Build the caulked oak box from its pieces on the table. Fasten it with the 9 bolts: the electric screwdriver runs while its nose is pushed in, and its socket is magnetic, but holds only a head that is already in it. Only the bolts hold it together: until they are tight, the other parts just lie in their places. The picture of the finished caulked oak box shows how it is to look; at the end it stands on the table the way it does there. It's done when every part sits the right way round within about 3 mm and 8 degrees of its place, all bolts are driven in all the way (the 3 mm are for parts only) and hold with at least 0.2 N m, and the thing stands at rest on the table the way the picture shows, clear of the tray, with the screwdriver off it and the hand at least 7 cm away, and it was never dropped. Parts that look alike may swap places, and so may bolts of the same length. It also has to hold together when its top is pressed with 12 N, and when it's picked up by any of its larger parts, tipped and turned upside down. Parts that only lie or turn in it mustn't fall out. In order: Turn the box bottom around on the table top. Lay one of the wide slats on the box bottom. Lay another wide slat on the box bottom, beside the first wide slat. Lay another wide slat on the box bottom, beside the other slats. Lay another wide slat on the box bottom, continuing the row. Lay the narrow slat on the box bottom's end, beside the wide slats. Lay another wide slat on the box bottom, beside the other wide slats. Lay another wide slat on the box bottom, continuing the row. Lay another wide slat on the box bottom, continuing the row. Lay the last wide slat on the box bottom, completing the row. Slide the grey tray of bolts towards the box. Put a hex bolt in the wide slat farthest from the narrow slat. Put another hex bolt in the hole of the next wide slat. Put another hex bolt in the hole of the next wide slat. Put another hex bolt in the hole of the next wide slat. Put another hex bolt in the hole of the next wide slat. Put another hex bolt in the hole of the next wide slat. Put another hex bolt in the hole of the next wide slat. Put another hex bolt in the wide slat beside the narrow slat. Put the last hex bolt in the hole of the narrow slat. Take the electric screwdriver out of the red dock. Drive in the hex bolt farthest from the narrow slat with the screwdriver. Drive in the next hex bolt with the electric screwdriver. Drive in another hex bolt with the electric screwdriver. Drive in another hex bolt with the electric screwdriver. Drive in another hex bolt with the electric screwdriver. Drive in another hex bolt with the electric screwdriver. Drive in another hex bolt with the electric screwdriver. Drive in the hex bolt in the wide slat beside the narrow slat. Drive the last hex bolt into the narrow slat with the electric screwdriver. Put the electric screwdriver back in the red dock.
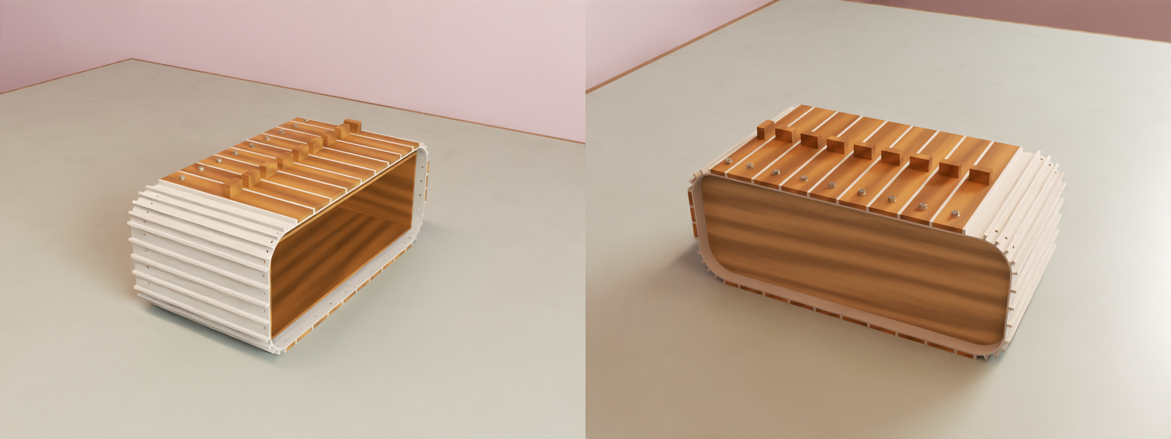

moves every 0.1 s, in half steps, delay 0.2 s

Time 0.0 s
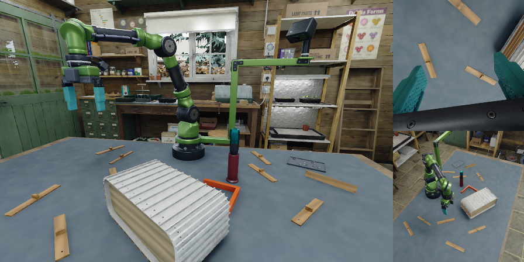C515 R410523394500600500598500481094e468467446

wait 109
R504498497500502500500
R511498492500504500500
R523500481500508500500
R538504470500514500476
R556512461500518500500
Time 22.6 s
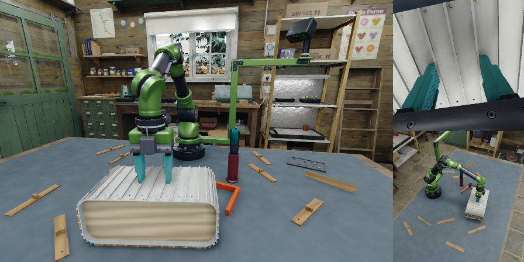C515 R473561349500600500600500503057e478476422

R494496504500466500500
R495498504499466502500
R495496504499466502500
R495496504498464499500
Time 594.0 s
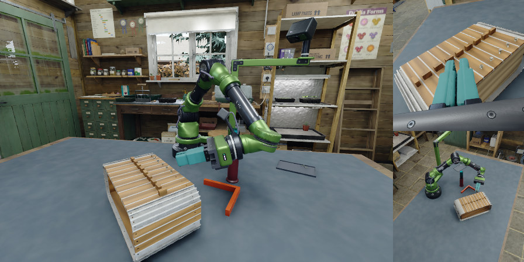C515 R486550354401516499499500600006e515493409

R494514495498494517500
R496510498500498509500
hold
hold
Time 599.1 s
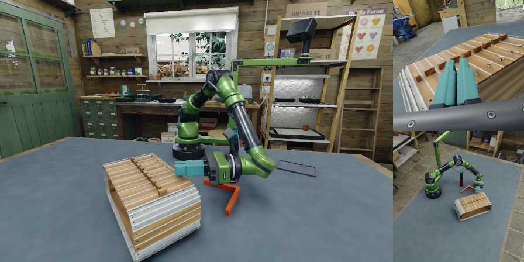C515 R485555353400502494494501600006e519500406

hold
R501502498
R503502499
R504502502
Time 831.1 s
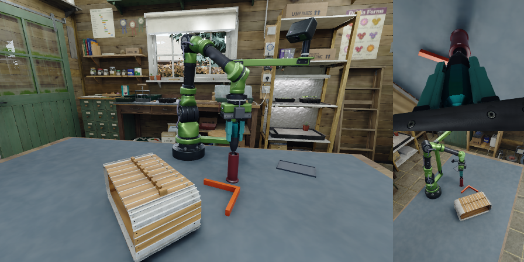C515 R534554402500600502599500510031e495461459

R500512500
R500508500
R500506500
hold
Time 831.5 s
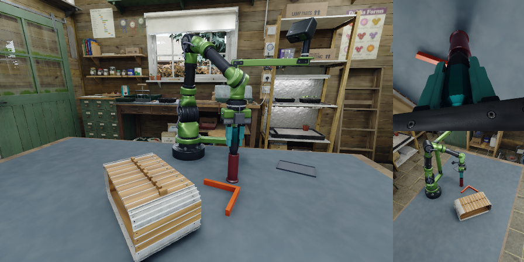C515 R534557402500600502599499510031e496461457

hold
hold
hold
hold
hold
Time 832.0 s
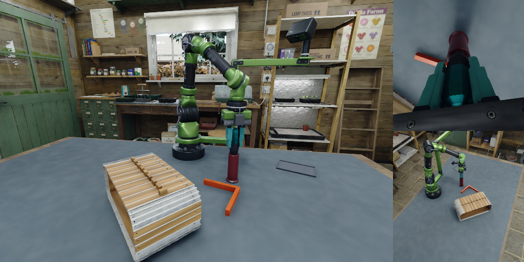C515 R534558402500600502599499510031e496461457

R498502499499500502529
hold
hold
hold
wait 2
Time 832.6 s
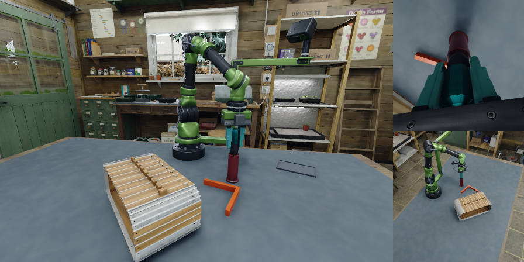C515 R534558402500600502599500510047e496461457

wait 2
R500498500
R498492499
R498482499
R498468499
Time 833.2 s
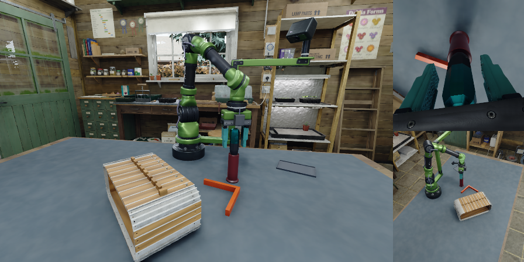C515 R534558402500600502599500510060e496461457

R500456500498500499500
R500446500
R503444499
R503448499
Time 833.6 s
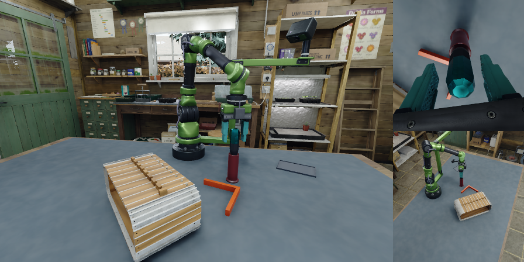C515 R534550402500600501599500510060e494461462

R502458501
R502472501
R502482501497500501500
hold
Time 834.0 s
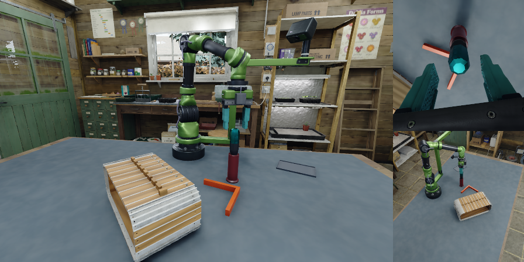C515 R534539402500600501599500510060e493461464

R500498500500500500500
hold
hold
hold
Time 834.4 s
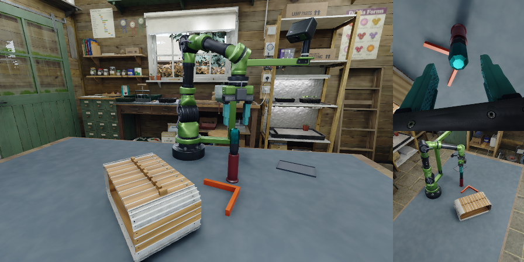C515 R534537402500600500599500510060e493461465

hold
hold
hold
hold
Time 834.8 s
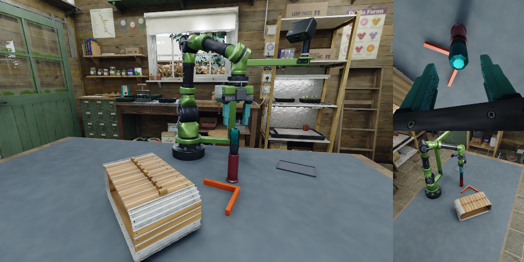C515 R534537402500600500599500510060e493461465

hold
hold
hold
hold
